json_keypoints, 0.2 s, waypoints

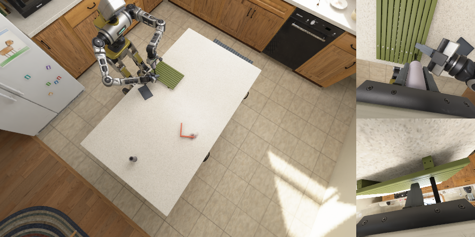R 478 -44 56, 19 80 -57, -97 24 1, 0. L 437 -36 176, 0 0 -100, -7 -100 0, 34. Base. Camera 1066 -690 1364, -13 27 -95, 85 53 4
{"right": {"points": [454.9, -139.8, 124.3, 487.8, -46.5, 55.8, 468.4, -41.7, 55.9]}, "left": {"points": [437.6, -35.7, 296.2, 435.6, -63.0, 176.3, 439.3, -9.3, 176.1]}, "base": [0.0, 0.0, 0.000]}

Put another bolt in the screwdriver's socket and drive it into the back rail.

{"right": {"points": [454.9, -139.3, 123.4, 487.7, -45.8, 54.9, 468.3, -41.1, 55.1]}, "left": {"points": [437.7, -35.7, 293.2, 435.9, -58.0, 173.3, 439.1, -14.3, 173.1]}, "base": [0.0, 0.0, 0.001]}
